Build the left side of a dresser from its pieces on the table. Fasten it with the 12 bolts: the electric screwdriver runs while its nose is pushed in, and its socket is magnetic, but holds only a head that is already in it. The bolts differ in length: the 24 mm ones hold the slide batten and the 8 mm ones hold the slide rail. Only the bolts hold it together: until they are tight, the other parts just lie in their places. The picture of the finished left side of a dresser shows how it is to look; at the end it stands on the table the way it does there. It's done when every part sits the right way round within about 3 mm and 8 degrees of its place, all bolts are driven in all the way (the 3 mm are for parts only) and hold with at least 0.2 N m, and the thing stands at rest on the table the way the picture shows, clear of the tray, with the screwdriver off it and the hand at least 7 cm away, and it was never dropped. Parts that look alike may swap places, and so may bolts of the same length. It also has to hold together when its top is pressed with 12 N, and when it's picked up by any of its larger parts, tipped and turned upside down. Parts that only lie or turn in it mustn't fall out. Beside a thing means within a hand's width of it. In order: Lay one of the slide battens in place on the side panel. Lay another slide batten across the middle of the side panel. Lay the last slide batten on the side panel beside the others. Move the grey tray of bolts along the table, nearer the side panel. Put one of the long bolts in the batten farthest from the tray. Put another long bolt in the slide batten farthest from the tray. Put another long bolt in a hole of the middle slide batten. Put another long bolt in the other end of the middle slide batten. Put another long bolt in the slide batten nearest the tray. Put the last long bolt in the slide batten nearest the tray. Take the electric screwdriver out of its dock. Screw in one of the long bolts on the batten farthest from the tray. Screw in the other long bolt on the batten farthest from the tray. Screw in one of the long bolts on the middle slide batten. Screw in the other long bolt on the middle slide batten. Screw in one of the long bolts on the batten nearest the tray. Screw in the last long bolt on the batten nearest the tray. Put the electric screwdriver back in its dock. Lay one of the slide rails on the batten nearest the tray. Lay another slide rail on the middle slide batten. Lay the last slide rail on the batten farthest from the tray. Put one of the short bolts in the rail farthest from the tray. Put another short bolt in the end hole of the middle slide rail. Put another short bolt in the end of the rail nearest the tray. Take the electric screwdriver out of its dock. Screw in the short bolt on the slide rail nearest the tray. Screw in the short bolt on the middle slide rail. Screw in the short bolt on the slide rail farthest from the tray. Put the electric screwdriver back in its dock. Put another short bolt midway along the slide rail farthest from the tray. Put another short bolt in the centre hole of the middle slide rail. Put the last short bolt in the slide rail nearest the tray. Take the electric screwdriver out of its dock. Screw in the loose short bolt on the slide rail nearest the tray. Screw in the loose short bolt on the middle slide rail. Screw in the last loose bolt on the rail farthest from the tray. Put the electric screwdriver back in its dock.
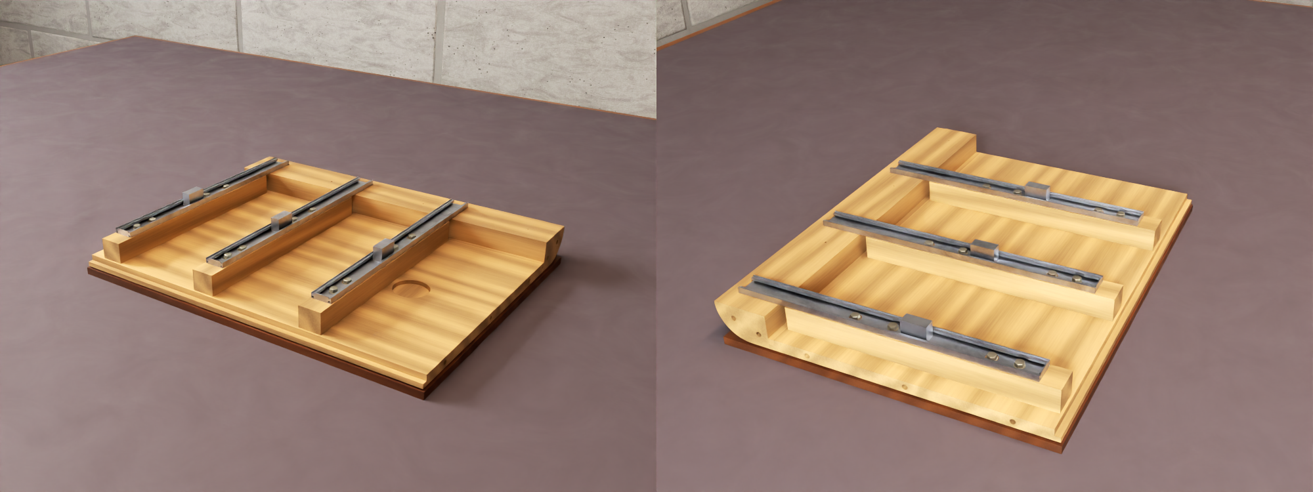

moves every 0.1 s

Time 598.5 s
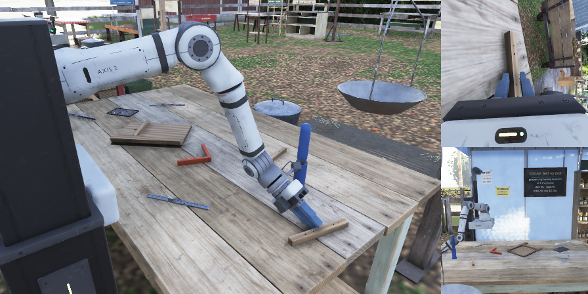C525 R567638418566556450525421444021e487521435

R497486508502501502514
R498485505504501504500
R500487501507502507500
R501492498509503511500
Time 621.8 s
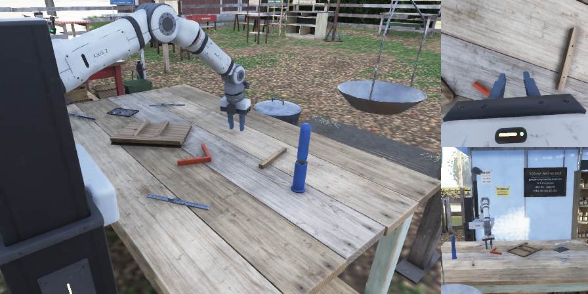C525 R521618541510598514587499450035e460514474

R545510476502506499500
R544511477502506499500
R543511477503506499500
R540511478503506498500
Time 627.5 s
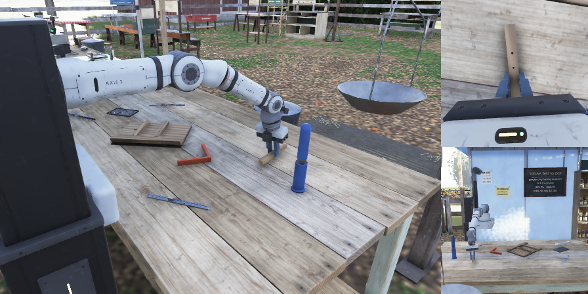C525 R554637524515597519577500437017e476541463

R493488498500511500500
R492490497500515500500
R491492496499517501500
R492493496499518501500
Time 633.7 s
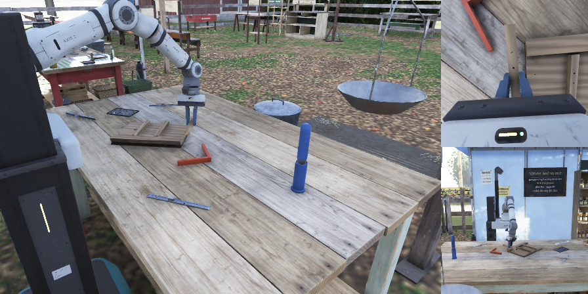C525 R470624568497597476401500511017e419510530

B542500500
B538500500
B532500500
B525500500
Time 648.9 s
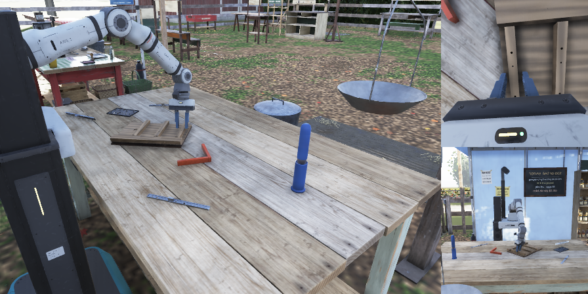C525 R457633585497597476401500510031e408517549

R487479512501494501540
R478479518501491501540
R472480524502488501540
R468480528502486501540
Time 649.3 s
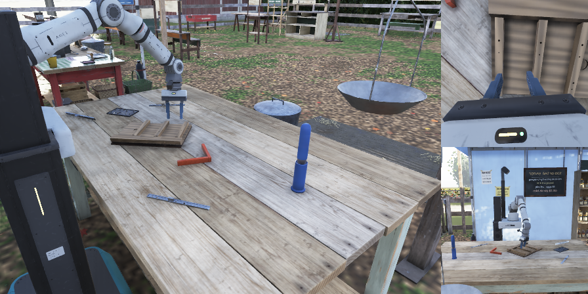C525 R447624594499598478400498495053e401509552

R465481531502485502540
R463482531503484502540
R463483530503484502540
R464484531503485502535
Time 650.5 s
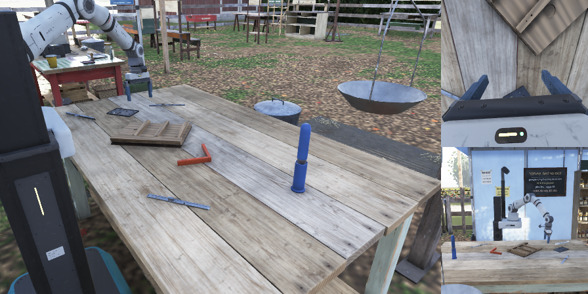C525 R398614637503600491429495430110e371504568

R462510533503484502500
R461513532503484502500
R462516532503484502500
R464518532503485501500
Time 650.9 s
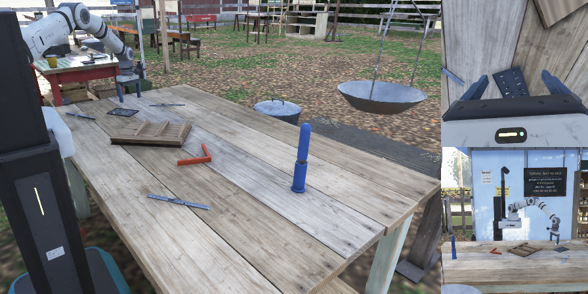C525 R381621651502600495448497415110e362514575

R465518531503485501500
R468516527503487502500
R474514522503489502500
R482510515502492501500
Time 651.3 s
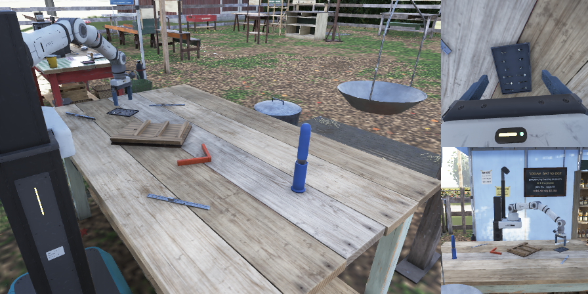C525 R369627662501600499465499406110e355527580

R488506509501495501500
R494502505
hold
R500500500
hold
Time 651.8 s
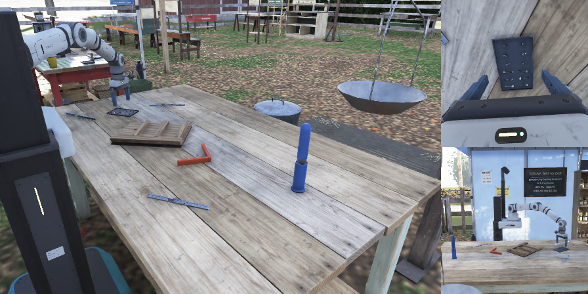C525 R366628663500600499468499405110e354531580

hold
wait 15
R500502500
R500506499
R500512499501500500500
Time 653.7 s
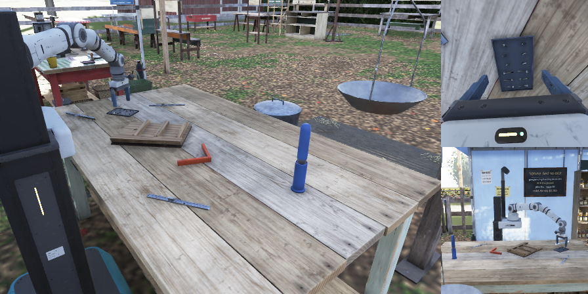C525 R366630663500600499467499405110e354531580

R499517499
R499520499
R499520499
R500516500
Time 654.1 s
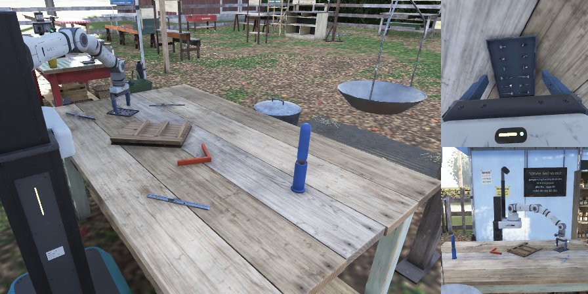C525 R366638663500600500467500405110e354537581

R500512500
R500508500
R500505500
hold
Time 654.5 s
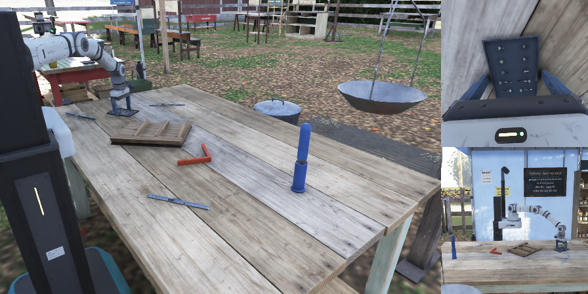C525 R366642663500600500467500405110e354540581

R500500500
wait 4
R500500500500500500460
R500500500500500500460
R500500500500500500460
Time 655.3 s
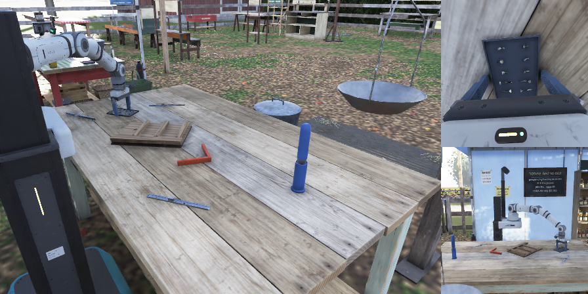C525 R366642663500600500467500405102e354541581

R500499500500500500460
R500499500500500500460
R500499500500500500490
R500499500500500500490
R500499500500500500490
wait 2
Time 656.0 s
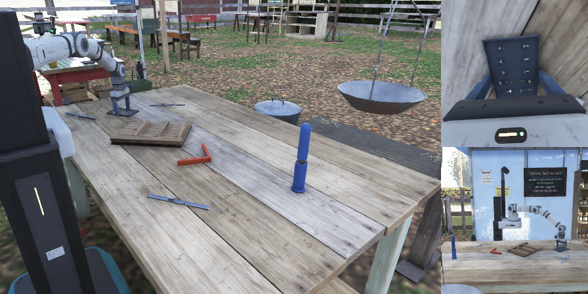C525 R366642663500600500467500405096e353540581

hold
hold
hold
hold
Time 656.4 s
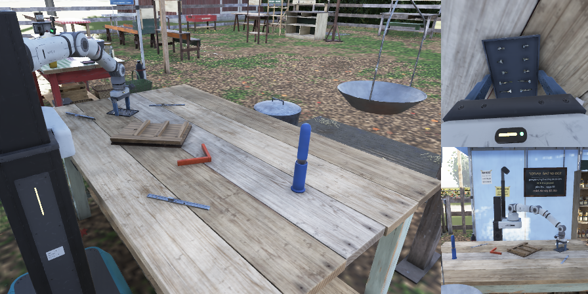C525 R366642663500600500467500405096e353540581

hold
hold
hold
hold
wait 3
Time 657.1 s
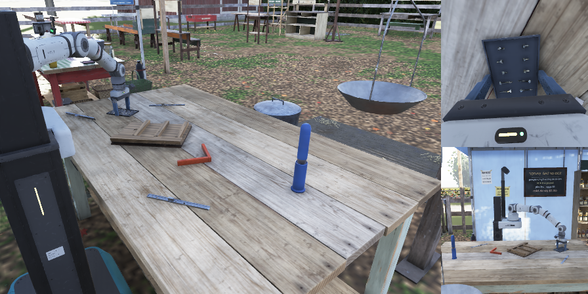C525 R366642663500600500467500405096e353540581

R500498500
R500497500
R500495499
R499494498
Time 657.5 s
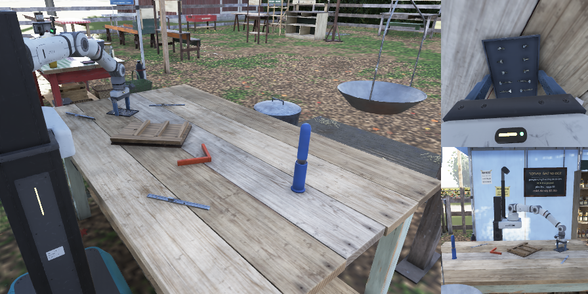C525 R366642663500600500467500405096e353540581

R498492496501501500500
R497490494500502500500
R496485491500502500500
R495484489500503500500
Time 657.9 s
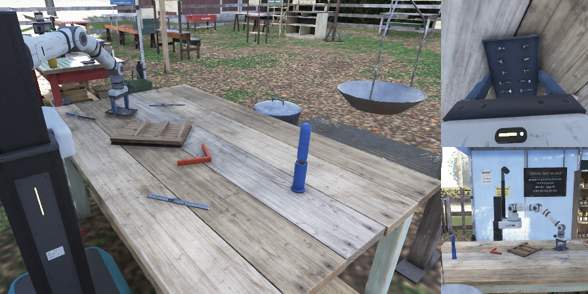C525 R365639660500600500465500406096e353533581

R494484486500504500500
R493486484500504500500
R492486482500504500500
R490485480500505500500
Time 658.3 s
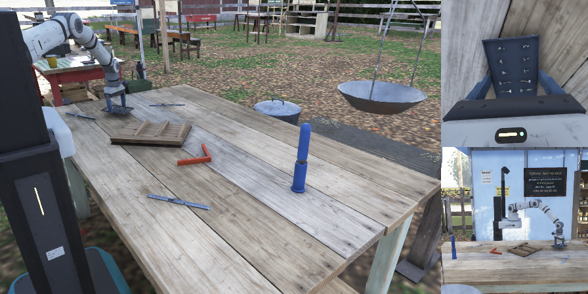C525 R362635655500600501460500408096e351521579

R489485478500506500500
R488486476500506500500
R488487474500507501500
R487488474499507501500
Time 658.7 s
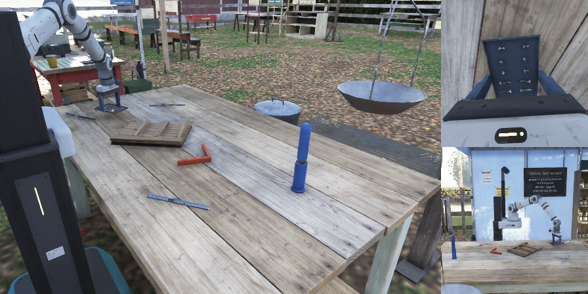C525 R356630644500600501451501413096e349508575

R487490474499507500500
R486492474500506500500
R486493474500506500500
R486494474500507500500
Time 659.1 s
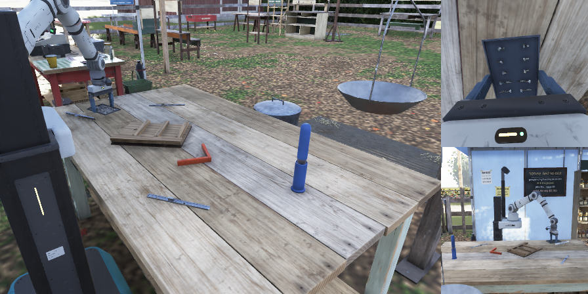C525 R350627633499600501442500418096e346498571

R487496474500507500500
R487497474499507500500
R488498475499507500500
R489499476500506500500
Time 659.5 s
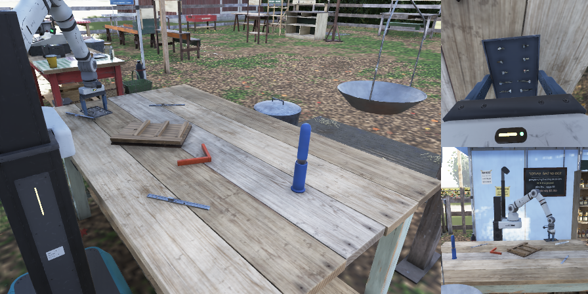C525 R345627622500600500434500425096e342492568

R490499478500506500500
R490500480500505500500
R491500483500504500500
R493499485500504500500
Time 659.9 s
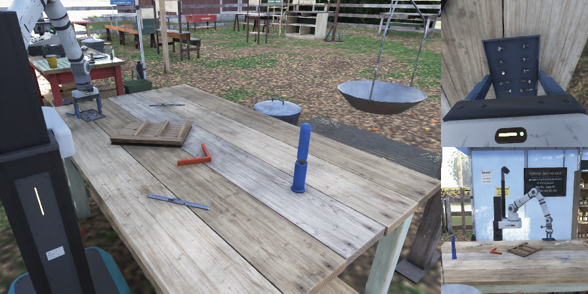C525 R340629613500600501428501430096e340489566

R495498487500504500500
R495498488
R496498492499501500500
R498498495499501500500
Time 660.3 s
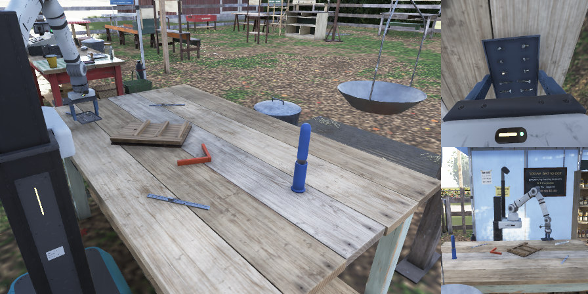C525 R338629609500600500426500433096e338488565

R499498497500501500500
hold
hold
hold
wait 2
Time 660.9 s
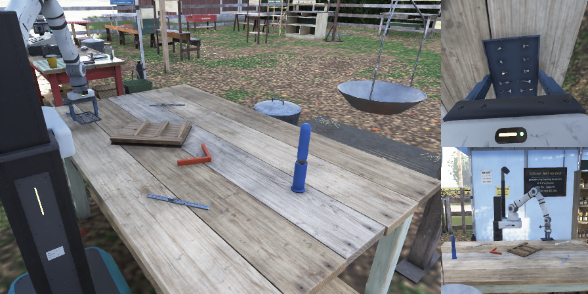C525 R338630608500600500425500434096e338488565

B498500500
B489500500
B477500500
B471500500
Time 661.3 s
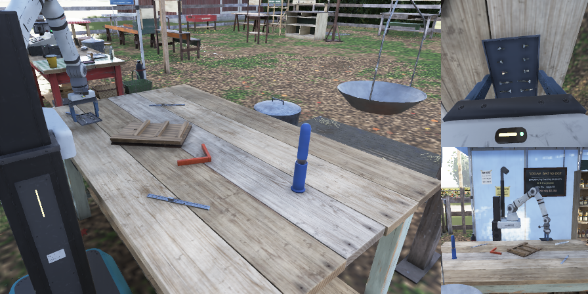C525 R341630604500600500425500434096e341488561

B474500500
B485500500
hold
hold
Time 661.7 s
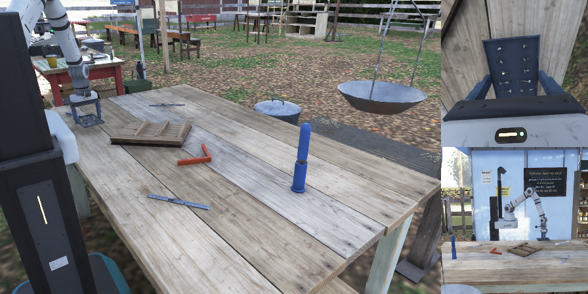C525 R345630598500600500425500434096e345488556

hold
hold
hold
hold
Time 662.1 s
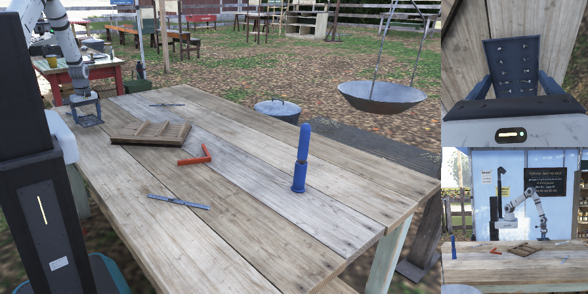C525 R345630598500600500425500434096e345488556

hold
hold
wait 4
R500498499
R500499499
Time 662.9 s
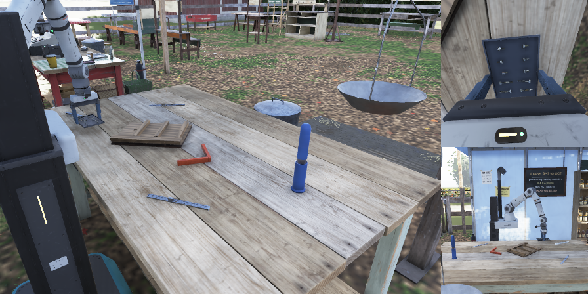C525 R345630598500600500425500434096e345488556

R501501500
R501503500
R501506500
R500507500
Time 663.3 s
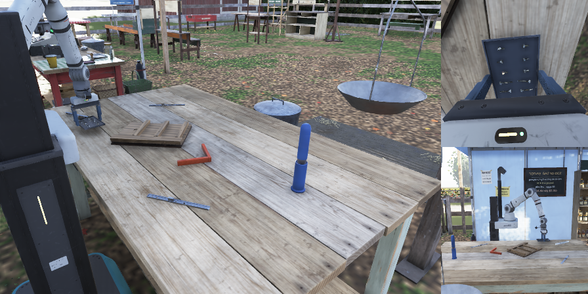C525 R345633598500600500425500434096e345490557

R500508499
R500509499
R500509499
R500507500
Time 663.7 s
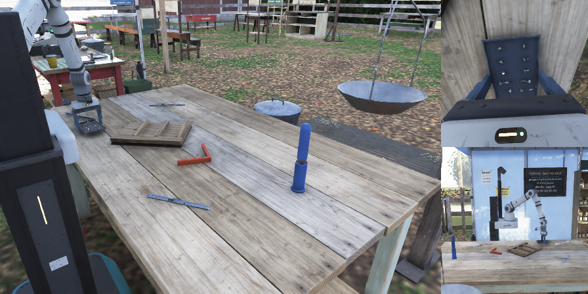C525 R345637598500600500425500434096e345494559

R500505499
R500503499
R500501500
hold
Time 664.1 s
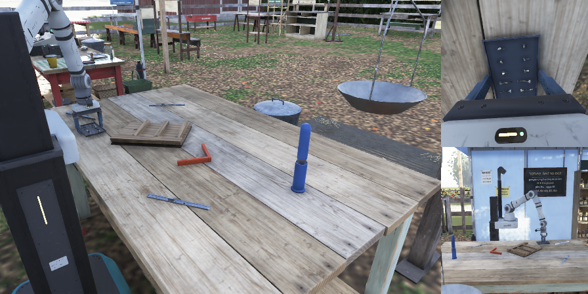C525 R345641598500600500425500434096e345496561

hold
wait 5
R500498499
hold
R500498499
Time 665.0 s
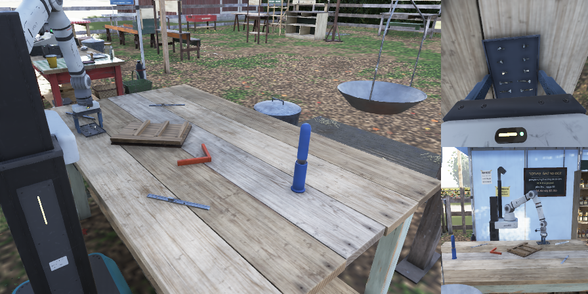C525 R345641598500600500425500434096e345497561

R500499500
R500500500
R500500500
R500499500
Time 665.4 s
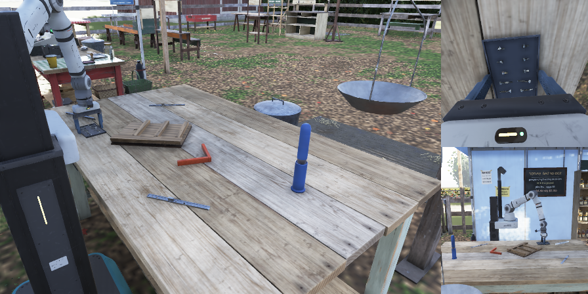C525 R345642598500600500425500434096e345498561

R500497500
hold
hold
hold
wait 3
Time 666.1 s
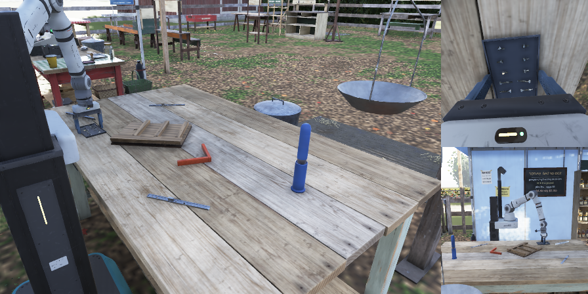C525 R345642598500600500425500434096e345498561

hold
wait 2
R501500499500500500514
hold
hold
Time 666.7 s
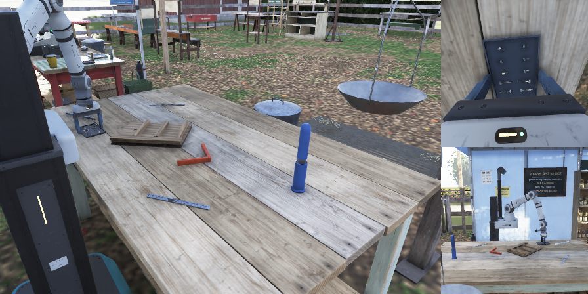C525 R345642598500600500425500434096e345498561

hold
hold
hold
hold
hold
hold
hold
R500500500
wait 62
R500499500
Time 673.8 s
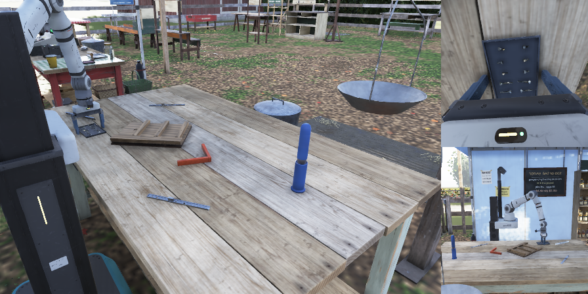C525 R345642598500600500425500434110e346498561

R500497500
R499493501
R499490501501499501500
R499488501501497503460
